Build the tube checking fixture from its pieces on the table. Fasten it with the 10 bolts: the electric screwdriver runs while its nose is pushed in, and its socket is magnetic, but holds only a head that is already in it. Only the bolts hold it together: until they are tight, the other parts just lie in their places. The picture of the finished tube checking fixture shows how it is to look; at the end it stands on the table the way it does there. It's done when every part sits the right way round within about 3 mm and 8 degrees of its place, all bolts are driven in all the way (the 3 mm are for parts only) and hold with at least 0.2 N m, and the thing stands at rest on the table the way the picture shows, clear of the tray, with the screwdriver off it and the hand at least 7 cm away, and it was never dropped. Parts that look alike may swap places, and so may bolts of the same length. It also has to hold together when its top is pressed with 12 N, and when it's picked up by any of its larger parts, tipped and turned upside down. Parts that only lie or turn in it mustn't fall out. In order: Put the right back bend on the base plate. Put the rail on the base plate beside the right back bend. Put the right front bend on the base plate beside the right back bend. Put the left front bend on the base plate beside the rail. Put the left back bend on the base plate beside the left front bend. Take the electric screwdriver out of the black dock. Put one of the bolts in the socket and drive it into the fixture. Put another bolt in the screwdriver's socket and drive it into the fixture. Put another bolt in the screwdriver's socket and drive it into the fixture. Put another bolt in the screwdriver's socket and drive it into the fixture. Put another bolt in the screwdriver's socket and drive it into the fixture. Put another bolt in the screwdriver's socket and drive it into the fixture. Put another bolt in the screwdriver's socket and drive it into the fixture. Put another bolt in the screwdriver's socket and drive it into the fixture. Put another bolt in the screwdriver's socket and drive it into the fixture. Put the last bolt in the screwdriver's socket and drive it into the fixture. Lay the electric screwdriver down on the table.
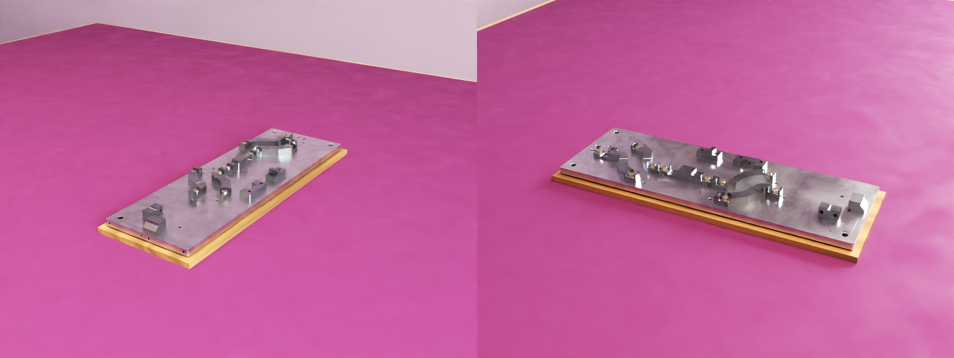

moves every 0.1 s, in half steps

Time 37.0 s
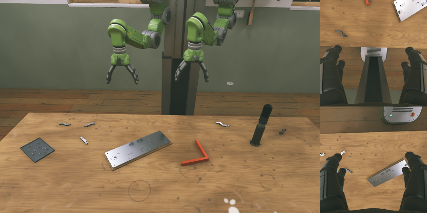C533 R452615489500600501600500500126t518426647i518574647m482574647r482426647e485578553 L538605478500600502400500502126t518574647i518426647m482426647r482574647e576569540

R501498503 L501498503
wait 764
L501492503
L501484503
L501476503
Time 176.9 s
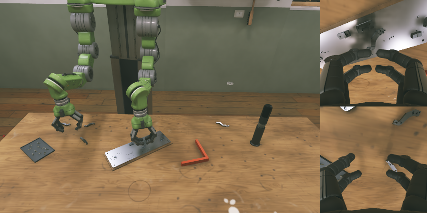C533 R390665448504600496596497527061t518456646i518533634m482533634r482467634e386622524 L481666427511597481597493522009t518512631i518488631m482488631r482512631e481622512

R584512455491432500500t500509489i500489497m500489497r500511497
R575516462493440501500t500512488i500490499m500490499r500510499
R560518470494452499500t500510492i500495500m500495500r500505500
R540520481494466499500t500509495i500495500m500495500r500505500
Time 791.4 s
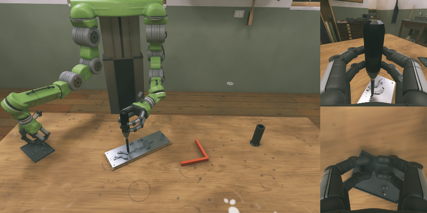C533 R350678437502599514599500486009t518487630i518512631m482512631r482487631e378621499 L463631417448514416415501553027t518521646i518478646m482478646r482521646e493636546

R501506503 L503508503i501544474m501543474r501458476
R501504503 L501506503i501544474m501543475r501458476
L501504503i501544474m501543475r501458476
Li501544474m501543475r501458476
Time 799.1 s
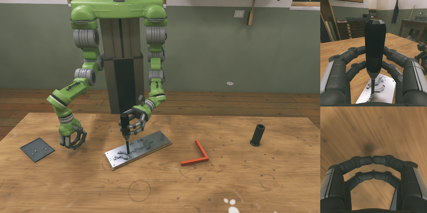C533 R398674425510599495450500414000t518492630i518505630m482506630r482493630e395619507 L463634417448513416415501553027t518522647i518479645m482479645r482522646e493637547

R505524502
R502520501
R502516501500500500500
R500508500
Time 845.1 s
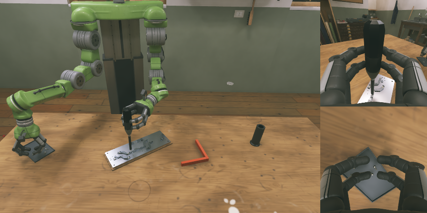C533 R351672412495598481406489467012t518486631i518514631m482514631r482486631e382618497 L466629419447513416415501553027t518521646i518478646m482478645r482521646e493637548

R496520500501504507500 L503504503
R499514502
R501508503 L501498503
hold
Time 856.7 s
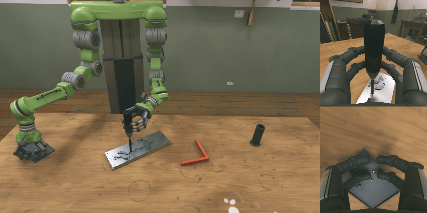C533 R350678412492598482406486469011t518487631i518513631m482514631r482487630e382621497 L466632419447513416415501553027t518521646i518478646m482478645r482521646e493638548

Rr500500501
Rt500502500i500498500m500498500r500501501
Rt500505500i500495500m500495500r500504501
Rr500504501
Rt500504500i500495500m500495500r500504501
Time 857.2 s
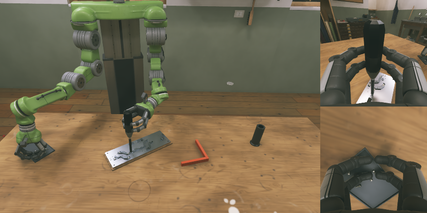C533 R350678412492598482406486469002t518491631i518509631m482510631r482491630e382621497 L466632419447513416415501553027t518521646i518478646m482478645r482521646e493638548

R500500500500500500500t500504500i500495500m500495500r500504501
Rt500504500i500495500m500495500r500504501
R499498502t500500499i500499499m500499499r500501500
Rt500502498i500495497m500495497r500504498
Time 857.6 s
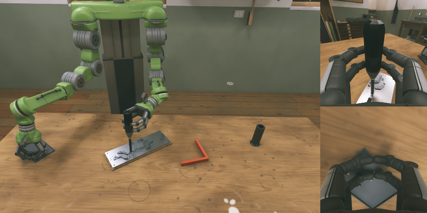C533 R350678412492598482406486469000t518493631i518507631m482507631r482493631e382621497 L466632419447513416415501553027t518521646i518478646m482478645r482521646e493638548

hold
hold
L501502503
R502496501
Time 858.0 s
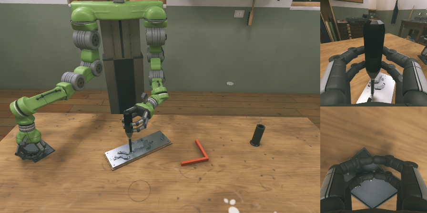C533 R349678412492598482406486469000t518493630i518506630m482507631r482493630e382621497 L466632419447513416415501553027t518521646i518478646m482478645r482521646e493638548

R502494501
R502490501
R499486502
R499486502
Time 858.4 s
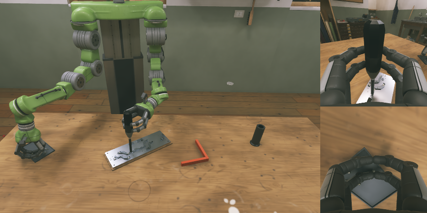C533 R349676412492598482406486469000t518493630i518506630m482507631r482493630e382620497 L466632419447513416415501553027t518521646i518478646m482478645r482521646e493638548

R501490503
hold
hold
hold
hold
Li500544474
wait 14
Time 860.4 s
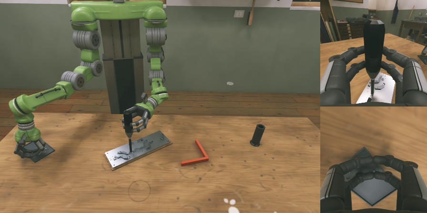C533 R349676412492598482406486469000t518493630i518506630m482507631r482493630e382620497 L466632419447513416415501553027t518521646i518478646m482478645r482521646e493638548

R501492503 L501504503
R501486503 L499506502
R507482503500498500500 L499508502
R514482504503494499500 L501510503
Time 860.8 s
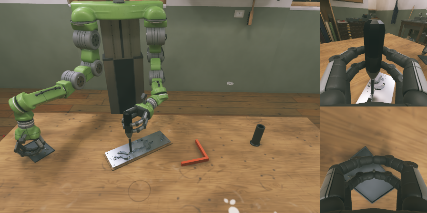C533 R350673413492598482406486468000t518493630i518506630m482507631r482493631e382619497 L466633419447513416415501553027t518521646i518478646m482478645r482521646e493638548

R525482507503490499500 L501512503
R534480511503486499500
R546482514505480498500 L502510501
R556484517506476496500
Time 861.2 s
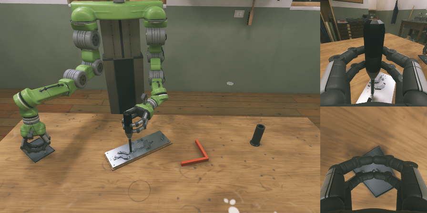C533 R359669415495599484411488456000t518493630i518506630m482507631r482493631e385618499 L466633419447513416415501553027t518521646i518478646m482478645r482521646e493639548

R567492522506472496500
R575496523506468496500
R582500522507466494500
R583500520507466494500e523510508
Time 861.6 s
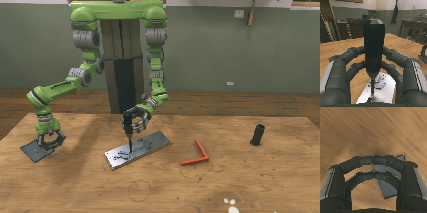C533 R375669419501599487423493436000t518493630i518506630m482507631r482493631e389617503 L466634419447513416415501553027t518521646i518478646m482478645r482521646e493639548

R579502520507466494500e519518506 Le500500500
R576506521507468494500 L501510503
R568508520505472494500
R557516519505474494500
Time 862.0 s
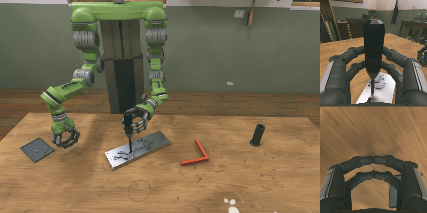C533 R391670424507599492440498420000t518493630i518506630m482507631r482493631e394620506 L466634419447513416415501553027t518521646i518478646m482478645r482521646e493638548

R546520514502480495500
R535524509502486496500
R522524505501490498500
R512524503 L499508502
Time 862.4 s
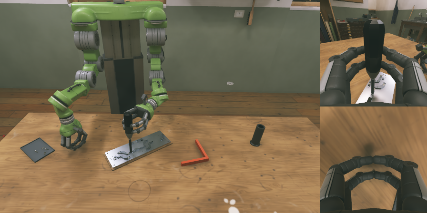C533 R398676426509599494448500414000t518493630i518506630m482507631r482493631e395622507 L466634419447513416415501553027t518521646i518478646m482478645r482521646e493639548

R505522502
R502516501 L499508502
R502510501
R500506500
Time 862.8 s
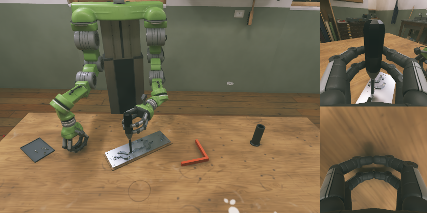C533 R399679425509599494448500414000t518493630i518506630m482507631r482493631e396624507 L466634419447513416415501553027t518521646i518478646m482478645r482521646e493639548

L501510503
hold
Rt500501499i500498499m500498498r500502498
Rt500497499i500503499m500502499r500498499 L499510502
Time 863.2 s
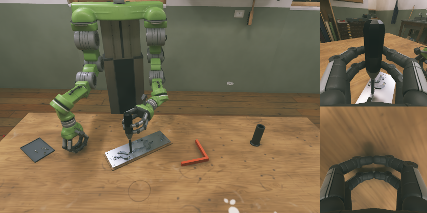C533 R398679425509599494448500415000t518493630i518506630m482507630r482493630e396624507 L466634419447513416415501553027t518521646i518478646m482478645r482521646e493639548

Rt500494500i500507500m500506500r500494500
Ri500507501m500507501r500493501
Rt500496501i500506501
hold
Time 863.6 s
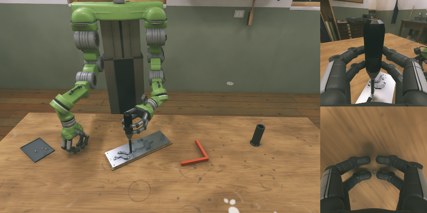C533 R398679425509599494448500415010t518487631i518513631m482513631r482487631e396624507 L466634419447513416415501553027t518521646i518478646m482478645r482521646e493639548

Rm500501500r500499500
Li500543475m500541476r500457476
Li500540478m500539479r500456474
Lr500455474
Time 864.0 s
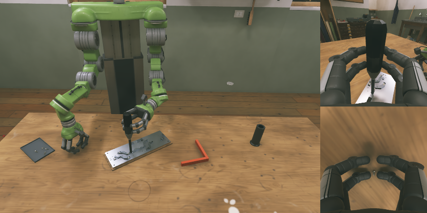C533 R398679425509599494448500415011t518486631i518514631m482514631r482486631e396624507 L466634419448513416415501553027t518523647i518480645m482480644r482523647e493639548

Lt500468484m500539478
Li500541477r500456474
hold
hold
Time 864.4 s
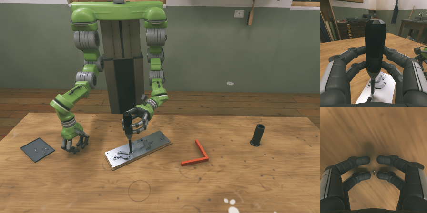C533 R398679425509599494448500415011t518486631i518514631m482514631r482486631e396624507 L466634419448513416415501553027t518522647i518479645m482480644r482522647e493639548

hold
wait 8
Lr500456473
hold
Lm500540478
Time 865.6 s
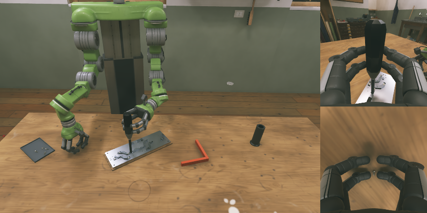C533 R398679425509599494448500415011t518486631i518514631m482514631r482486631e396624507 L466634419448513416415501553027t519522646i518479645m482479644r482522646e493639548

Li500541477
hold
hold
hold
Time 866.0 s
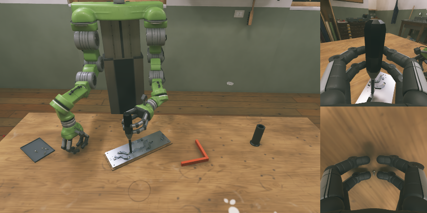C533 R398679425509599494448500415011t518486631i518514631m482514631r482486631e396624507 L466634419448513416415501553027t518522646i518479645m482479645r482522646e493639548

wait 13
Li500541477m500540478
hold
hold
hold
R501498503 L502506501
R498494504 L502502501
R492492507503500503500 L501496503
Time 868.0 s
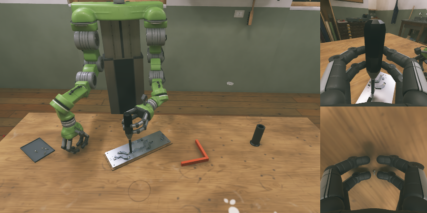C533 R398679426509599494448500415011t518486631i518514631m482514631r482486631e396624508 L466634419447513416415501553027t519522646i518479645m482479645r482522646e493639548

R483490512507500510500 L500492504
R476494518509502513500 L500484504t500469484
R473498521510502516500 L498476504
R476504518509502513500t500501500i500499500m500499500r500501500 L501464503i500541478
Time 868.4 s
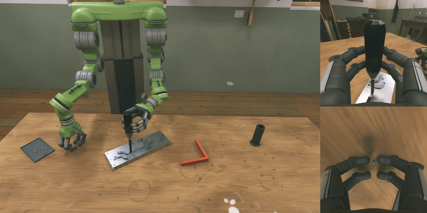C533 R393678429501600500447501415011t518486631i518514631m482514631r482486631e396622507 L466633419448514416415501553027t518521646i518479645m482479645r482521646e493638548

R485508513505500509500 L503454503
R492508507 L502468505i500542477
R499506502 L501472503i500543476m500542477
R500504500 L499482502
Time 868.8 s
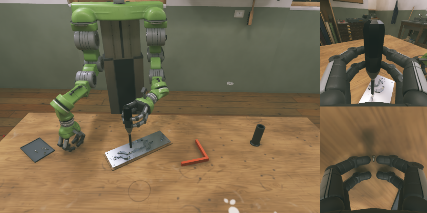C533 R391680430497600502447500415009t518487631i518513631m482513631r482487631e396623507 L466625419447514416415501553027t518521646i518478646m482478645r482521646e493636547

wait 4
Rt501499500
hold
hold
Rt500500501i500501501
Rt500500501
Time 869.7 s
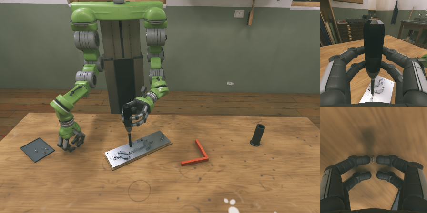C533 R391680430497600502447500415009t519487630i518512630m482513631r482487631e396623507 L466624419447513416415501553027t518521646i518478646m482478646r482521646e493635547

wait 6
Rt499499501
hold
hold
Ri500502501
hold
hold
Rt500499502
hold
hold
Ri500501501
Rt501499501
hold
Rt501498501i500500501 Lt500470485
Rt500501501i500499500m500498500r500502500
Rt500504500i500495500m500495500r500505500
Ri500495500
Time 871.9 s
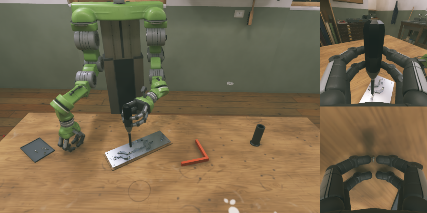C533 R391680430497600502447500415006t519490631i518511631m482510631r482490631e396623507 L466625419447513416415501553027t518521646i518478646m482478646r482521646e493635547

Rt500504500i500495500m500495500r500505500
Rt500504500i500495500m500495500r500505500
Rt500500499i500498499m500498499r500502499
Rt500501498i500496497m500496497r500504497
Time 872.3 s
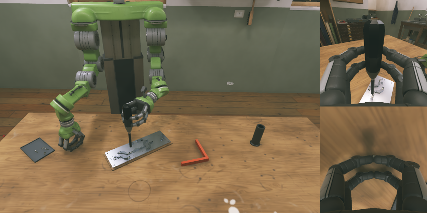C533 R391680430497600502447500415000t519492630i518508630m482507631r482493631e396623507 L466625419447513416415501553027t518521646i518478646m482478646r482521646e493635547

R499500502i500496497
R499496502t500503499i500495498m500495497r500505497
R501490503m500494497r500506497 L501496503
R501484503e500500496
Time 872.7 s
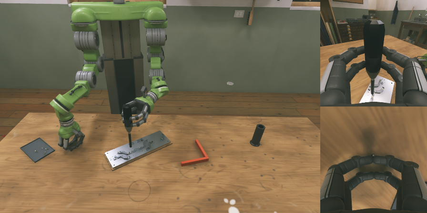C533 R391679430497600503447500415000t519493630i518506630m482506630r482494630e396623507 L466624419447513416415501553027t518521646i518478646m482478646r482521646e493635547

R501484503t500503499i500495498
R501488503t500504498i500494497m500493497r500507497
R501492503i500493496m500492496r500508496
Rt500505497i500492495m500491495r500509495
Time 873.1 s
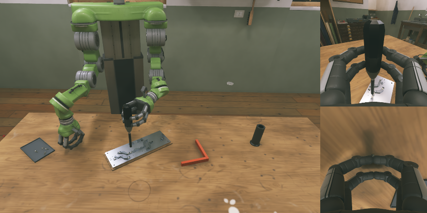C533 R391677430497600502447500415000t519493630i518506630m482506630r482494630e396622507 L466624419447514416415501553027t518521646i518478646m482478646r482521646e493636547

Rt499506497
hold
hold
hold
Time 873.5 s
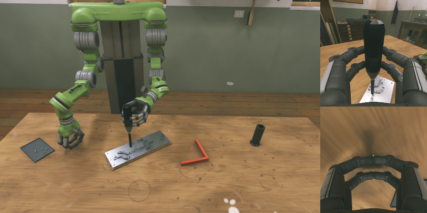C533 R391677430497600502447500415000t518493630i518506630m482506630r482494630e396622507 L466624419447513416415501553027t518521646i518478646m482478646r482521646e493636547

Ri500491495
hold
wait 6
Rt501505496i499491494
Ri499491494
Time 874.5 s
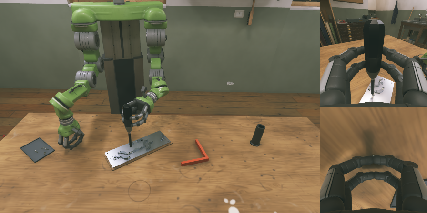C533 R391677430497600502447500415000t518493630i518506631m482506630r482494630e396622507 L466624419447513416415501553027t518521646i518478646m482478646r482521646e493636547

Ri499491495
Ri499491495
Ri499491495
Ri499492495
Ri499492495
Ri499492495
Ri499492495
Ri499492495
Ri499492495
Ri499492495
Ri499492495
Ri499492495
Ri499492495 L495496502
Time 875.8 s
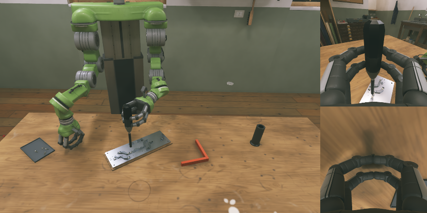C533 R391677430497600502447500415000t519493630i518506631m482506630r482494630e396622507 L466624419447513416415501553027t518521646i518478646m482478646r482521646e493636547

R499498502497500497500i499492495 L486494502502502501500
R500498500495500491500i499492495 L473492505501504503500
R499496502492500488500i499492495 L459490508502506505500
R501492503488500483500i499492495e490518517 L443486509504508506500
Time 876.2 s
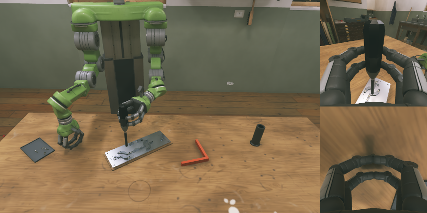C533 R391677430502600499447501415000t519493630i518506631m482506630r482494630e395623509 L461624419445514418417499555027t518521646i518478646m482478646r482521646e492635547

R501490503486500478500 L429482511503508508500
R501492503484500473500 L415482514504510511500
R499492502482500472500 L405480511506512511500
R499494502480500471500 L400480512506512511500e482482481
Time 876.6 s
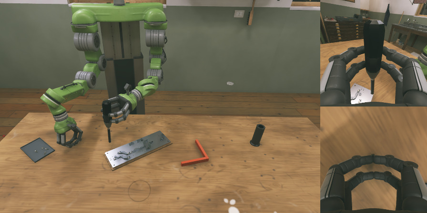C533 R392675430521597488447500415000t519493630i518506631m482506630r482494630e392626514 L442620421438512422421491561027t518521646i518478646m482478646r482521646e490634544

R501492503481500469500e490518526 L398478513506514511500
R501492503481498469500 L402478512504514511500
R502492501479500469500 L405480511504512511500
R502492501479500469500 L415484512504510511500
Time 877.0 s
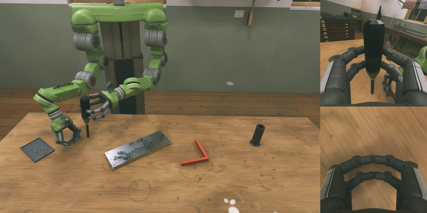C533 R393673429542587474448500415000t519493630i518506631m482506630r482494630e390630520 L420616422430510429428482568027t518521646i518478646m482478646r482521646e485632539

R501494503481500469500 L428492513502510510500m500542476
R501494503481500469500 L447498511503508508500
R502494501480500471500 L461504509502506505500
R502494501480500471500 L476504504
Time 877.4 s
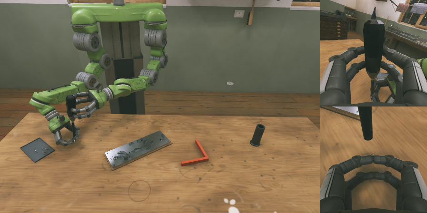C533 R393672428560571463448500415000t519493630i518506631m482506630r482494630e389633524 L407616424426507433434477571027t518521646i518478646m482478646r482521646e482632536

R502492501479500469500 L489510504
R502494501479500469500 L498508504
R504494502480500471500 L501506503
R502494501480500471500
